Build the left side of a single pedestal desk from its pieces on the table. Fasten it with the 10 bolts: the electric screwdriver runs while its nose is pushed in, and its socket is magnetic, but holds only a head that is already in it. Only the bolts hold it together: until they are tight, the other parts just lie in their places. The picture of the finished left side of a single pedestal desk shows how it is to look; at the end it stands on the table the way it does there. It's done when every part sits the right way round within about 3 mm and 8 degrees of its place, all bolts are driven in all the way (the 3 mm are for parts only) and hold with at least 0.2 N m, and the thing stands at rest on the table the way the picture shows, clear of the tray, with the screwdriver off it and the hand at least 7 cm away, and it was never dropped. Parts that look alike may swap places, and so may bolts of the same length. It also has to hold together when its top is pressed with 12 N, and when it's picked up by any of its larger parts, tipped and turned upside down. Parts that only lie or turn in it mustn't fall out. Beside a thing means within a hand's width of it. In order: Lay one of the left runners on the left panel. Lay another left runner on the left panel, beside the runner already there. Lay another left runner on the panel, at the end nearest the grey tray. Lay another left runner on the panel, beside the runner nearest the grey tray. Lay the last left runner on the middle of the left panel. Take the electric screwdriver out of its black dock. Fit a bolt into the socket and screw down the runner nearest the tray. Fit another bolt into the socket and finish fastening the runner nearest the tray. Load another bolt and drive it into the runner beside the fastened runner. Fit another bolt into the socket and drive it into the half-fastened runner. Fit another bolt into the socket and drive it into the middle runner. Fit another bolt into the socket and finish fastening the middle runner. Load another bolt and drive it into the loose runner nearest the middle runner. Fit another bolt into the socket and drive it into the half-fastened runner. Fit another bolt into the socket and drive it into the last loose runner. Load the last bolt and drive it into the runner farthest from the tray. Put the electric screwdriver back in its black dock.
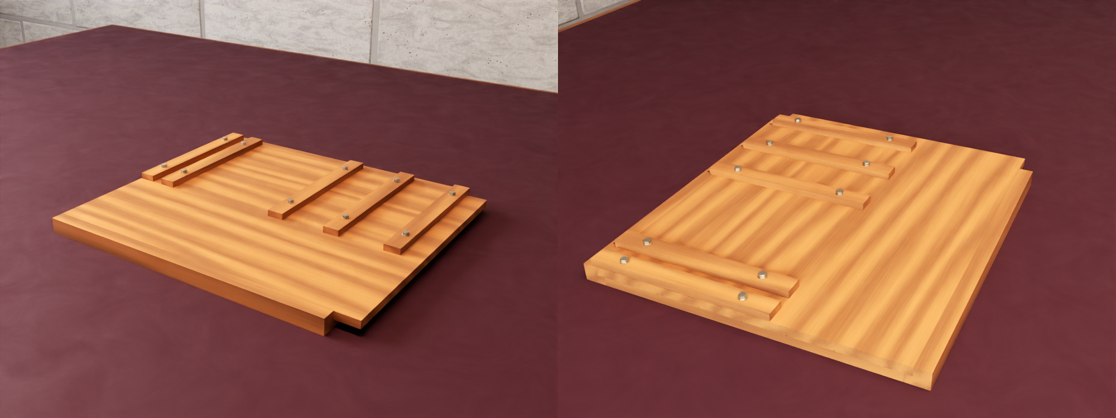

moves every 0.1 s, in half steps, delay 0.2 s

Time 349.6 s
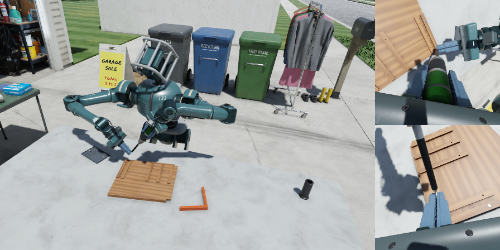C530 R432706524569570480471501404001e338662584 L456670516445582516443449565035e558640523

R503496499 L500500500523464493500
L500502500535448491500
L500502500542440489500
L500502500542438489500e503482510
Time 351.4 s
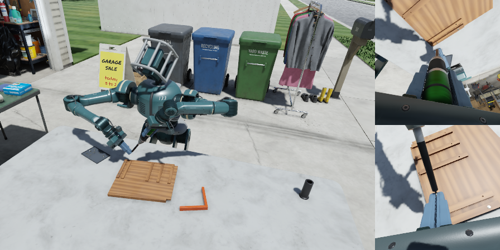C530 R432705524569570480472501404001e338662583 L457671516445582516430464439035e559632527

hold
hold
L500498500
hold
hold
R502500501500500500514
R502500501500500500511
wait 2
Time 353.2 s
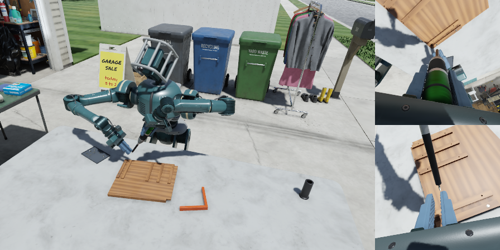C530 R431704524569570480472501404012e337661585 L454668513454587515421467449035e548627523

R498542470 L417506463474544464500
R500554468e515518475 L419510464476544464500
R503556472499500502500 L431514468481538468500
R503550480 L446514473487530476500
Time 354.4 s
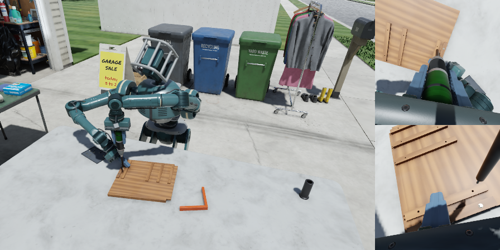C530 R430722515569570480472500404000e341669579 L427672499500600500400500502035e498622521

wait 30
L501506498
L501516498
L501524498
L498526499
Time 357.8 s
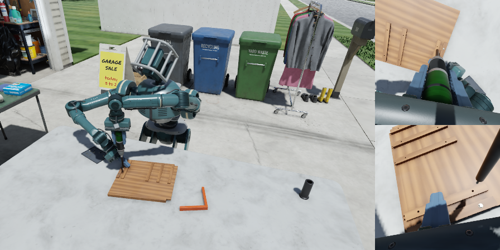C530 R430722515569570480472500404000e341669579 L427673499500600500400500502035e498622521

L499524497
L501522498
L501516498
L501510498
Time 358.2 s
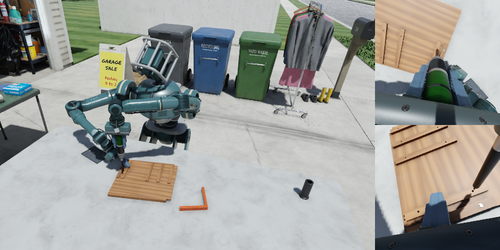C530 R430722515569570480472500404000e341669579 L427679499500600500400500502035e499625519

L501504498
hold
L500500500
hold
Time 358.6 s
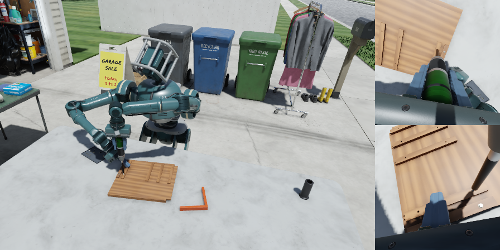C530 R430722515569570480472500404000e341669579 L427681499500600500400500502035e499626519

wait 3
L500498500
L500500500
L498500499
hold
L500500500
hold
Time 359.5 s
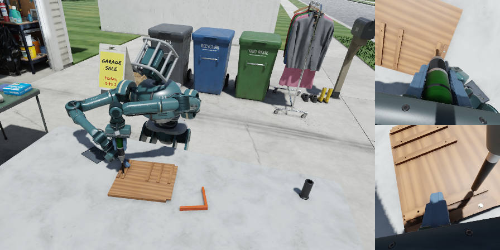C530 R430722515569570480472500404000e341669579 L427681499500600500400500502035e499626519

hold
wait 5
L500500500
L501502498
hold
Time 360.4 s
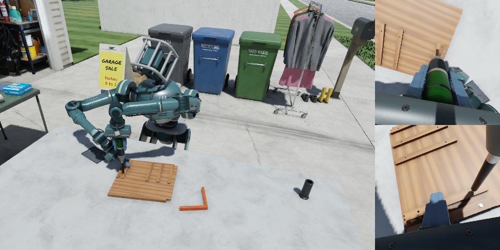C530 R430722515569570480472500404000e341669579 L427681499500600500400500502035e499626519

hold
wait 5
L500500500
L500502500
L501504498
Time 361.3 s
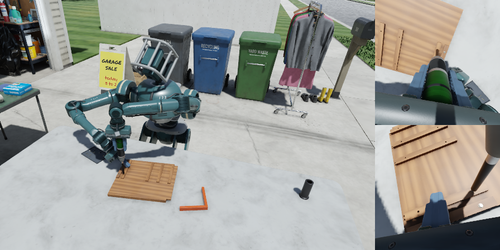C530 R430722515569570480472500404000e341669579 L427682499500600500400500502035e499626519

L501504498
L500502500
hold
L498500499
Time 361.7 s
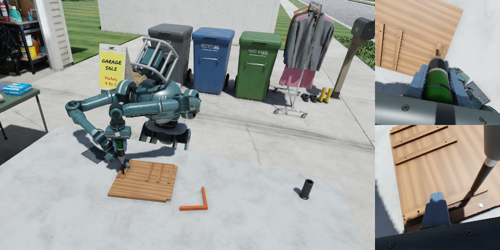C530 R430722515569570480472500404000e341669579 L427683499500600500400500502035e499626519

hold
L500504500
L500506500
L501510498
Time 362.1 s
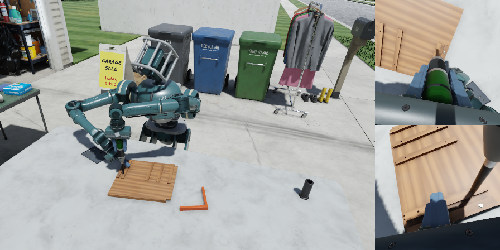C530 R430722515569570480472500404000e341669579 L427683499500600500400500502035e499626519

L499512497
hold
hold
L500508500
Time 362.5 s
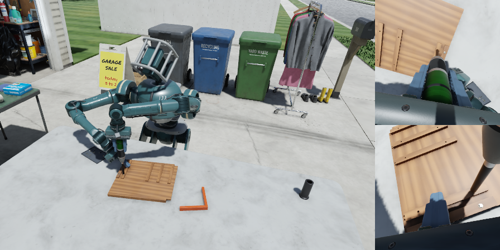C530 R430722515569570480472500404000e341669579 L427683499500600500400500502035e499627518

hold
L501508498
L501508498
hold
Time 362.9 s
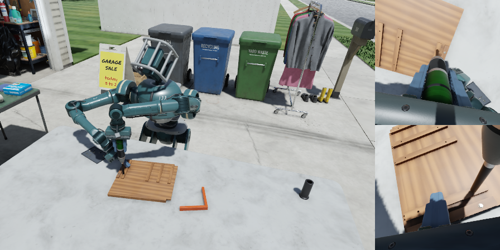C530 R430722515569570480472500404000e341669579 L427684499500600500400500502035e499627518

hold
L500508500
hold
L500508500
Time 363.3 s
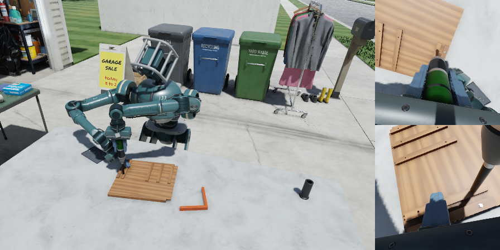C530 R430722515569570480472500404000e341669579 L427684499500600500400500502035e499627518

L501510498
hold
hold
hold
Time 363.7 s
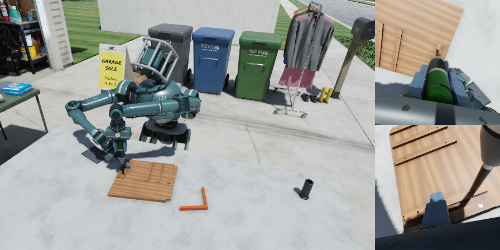C530 R430722515569570480472500404000e341669579 L427684499500600500400500502035e499627518

hold
hold
hold
hold
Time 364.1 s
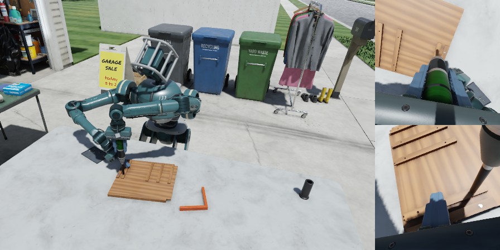C530 R430722515569570480472500404000e341669579 L427684499500600500400500502035e499627518

hold
L501510498
hold
hold
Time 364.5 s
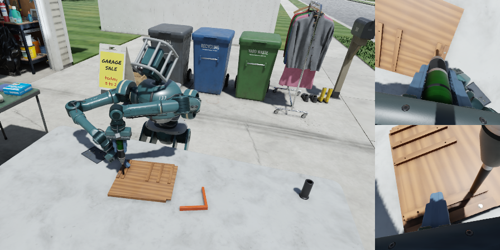C530 R430722515569570480472500404000e341669579 L427684499500600500400500502035e499627518

hold
hold
hold
hold
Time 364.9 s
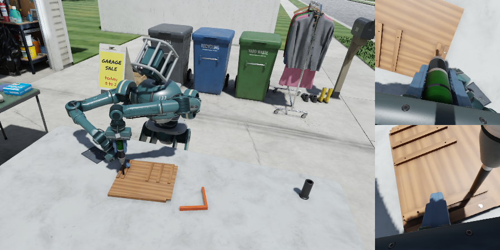C530 R430722515569570480472500404000e341669579 L427684499500600500400500502035e499627518

L499508497
hold
hold
L500508500
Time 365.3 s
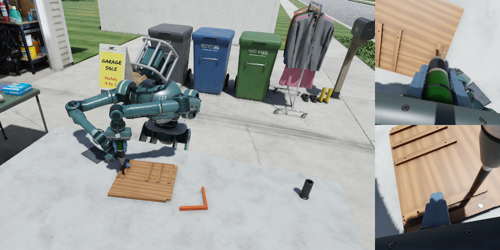C530 R430722515569570480472500404000e341669579 L427684499500600501400500502035e499627518

hold
L501508498
L499508497
hold
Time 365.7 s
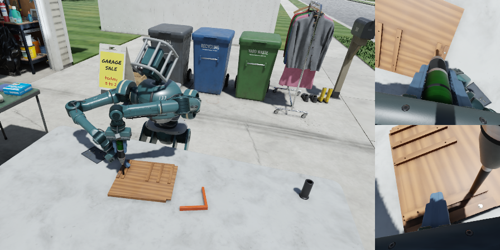C530 R430722515569570480472500404000e341669579 L427685499500600500400500502035e499627518

hold
hold
hold
hold
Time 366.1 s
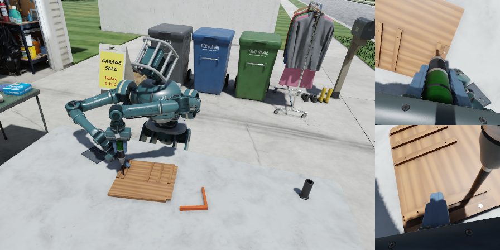C530 R430722515569570480472500404000e341669579 L427685499500600500400500502035e499627518

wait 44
L501506498
L501502498
L500498500
L498492499
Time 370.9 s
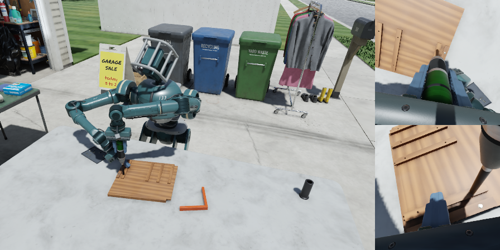C530 R430722515569570480472500404000e341669579 L427685499500600500400500502035e499627518

L498484499501500498500e495488509
L500472500
R499508504 L501462503499502502500
R499506502 L505464504501506504500
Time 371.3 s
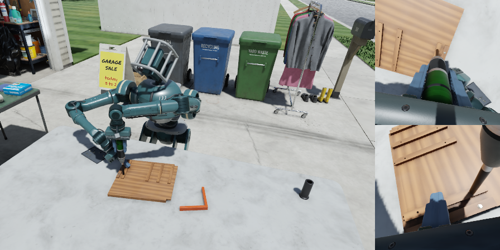C530 R430722515569570480472500404000e341670579 L427682499501600501400501502035e498625519

R499496502 L518464508501512509500
R499486502 L531466515502522518500
R494472504501500503500 L546472526503534528500
R484466509506502508500 L560482535502544537500
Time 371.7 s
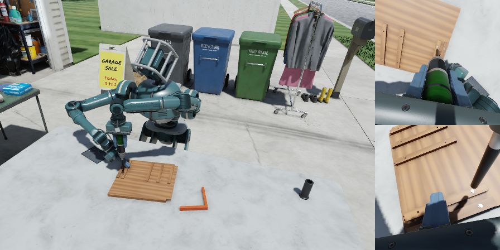C530 R430721515569570481472501404000e341669579 L429675500496600501400496508035e506623519

R466468520511504517500 L571488541500550542500
R447476531517506525514 L576490545497552546500e650548505
R424486544524508534510 L572490544495550545500
R409494556531510540500e487450525 L561490538493542540500
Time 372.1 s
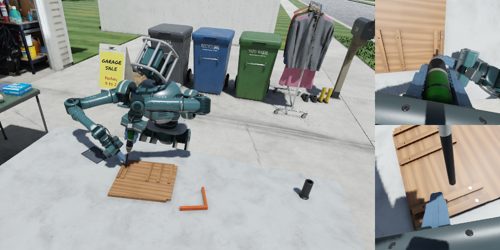C530 R425714518562577483470503405000e339662581 L442672508469595507414469540035e536630518

R399498561533514545500 L547494529493532532500
R396500562532514549500 L533496520495522521500
R396500562529514550500 L518500510498512512500
R394496563527514551500 L508498503
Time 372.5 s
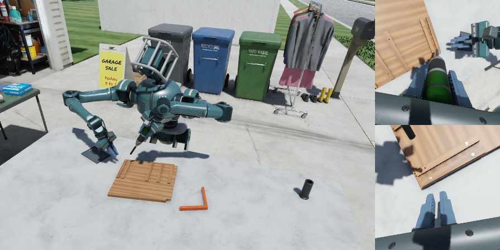C530 R406713530535593497459513410010e336653587 L454670515448584514439452563035e556639522

R393494567526516553500e497470522 L502498501500502500500
R397494566524516553500
R404496558519514549500
R412502552517510544500
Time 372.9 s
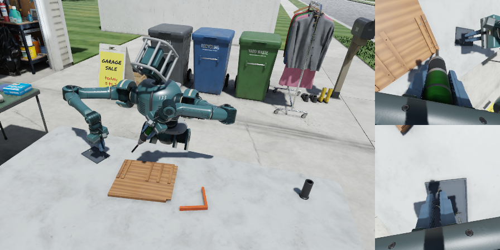C530 R384712543500599513445511417010e335647592 L455670516446583515443451566035e557641523

R423516546513508536500
R433526541510506527500 L500500500501500503500
R451534532507504517500
R469534521503502510500
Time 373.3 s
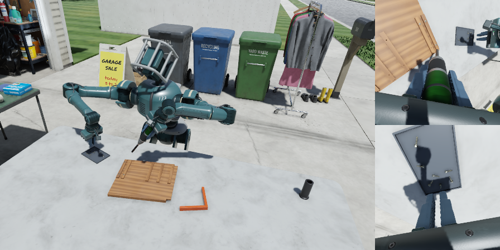C530 R366713554473593524436502423010e333648597 L455670516446583515443451566035e557641523

R483528513e497504509
R489518509
L502498501
hold
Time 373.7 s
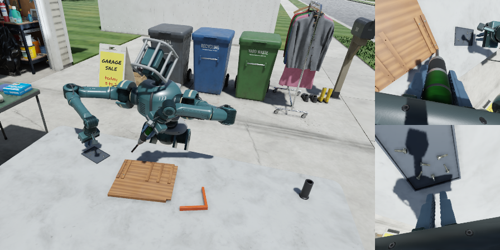C530 R360720558468591527435500424010e332650600 L455670516445582516444450566035e557641523

R500500500
hold
hold
hold
hold
hold
hold
hold
hold
hold
hold
L500498500
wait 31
R503504499500504500500
R505508498500508500500
R508508496500508500500
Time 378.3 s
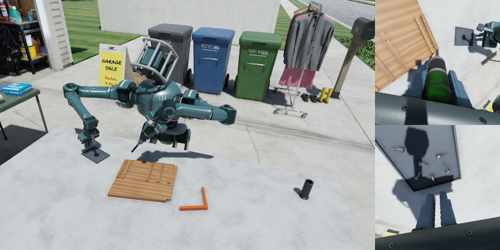C530 R359720558468591527435500424010e332650600 L455670516445582516444450566035e557641523

R508508496
R508508496
R506510496
R506510496
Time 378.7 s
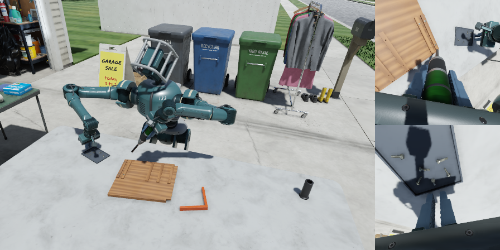C530 R361722557469591528432500427010e333651597 L455670516445582516444450566035e557641523

R505512498
R503510499
R500508500
R500506500
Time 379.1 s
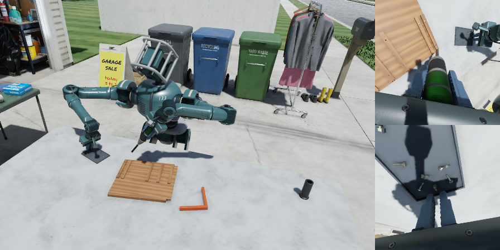C530 R362725556469591528432500427010e333652596 L455670516445582516444450566035e557641523

R500506500
R500506500
R499506502
R499504502
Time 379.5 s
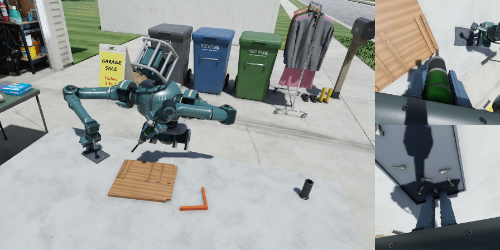C530 R362726556469591528432500427010e333652595 L455670516445582516444450566035e557641523

R500504500
R500504500
R500500500
hold
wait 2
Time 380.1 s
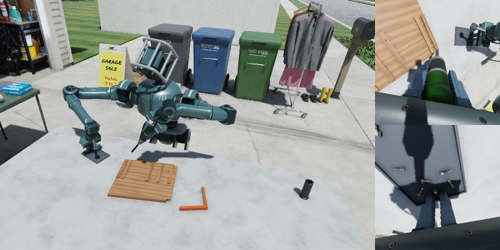C530 R362726556469591528432500427010e333652595 L455670516445582516444450566035e557641523

hold
hold
R500500500500500500490
hold
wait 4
